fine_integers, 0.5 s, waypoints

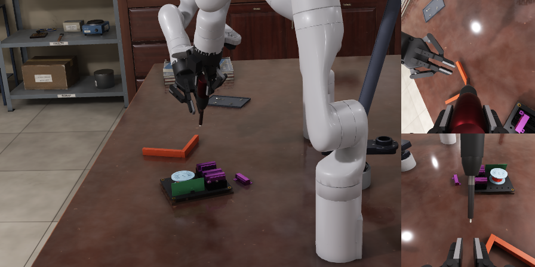R 419 -258 892, -26 68 -69, 93 36 0, 13. L 370 -112 1004, 17 -48 -86, -69 56 -46, 37. Camera 175 1571 1524, 12 -92 -36, -99 -10 -7
41902,-25831,89213,-13638,-19801,-5873,1345,37032,-11220,100438,11945,-27472,8250,3732

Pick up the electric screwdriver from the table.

39799,-23993,85725,-13359,-19949,-5752,1345,35078,-11855,98324,11689,-27868,8249,0
